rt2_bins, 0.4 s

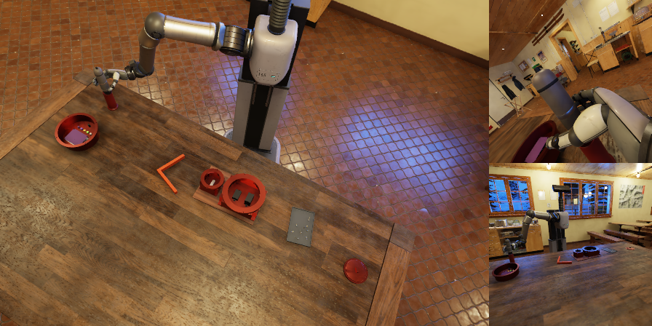R 202 -688 147, 92 -35 -16, -35 -94 0, 70, tips 13 -2 104, 18 80 105, 3 81 105, -10 81 102. Base. Camera 1094 -50 1168, -52 1 -85, -14 99 10

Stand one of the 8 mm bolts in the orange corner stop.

0 94 141 128 128 128 128 34 128 128 128 128 128 128 128 128 128 128 128 128 128 128 128
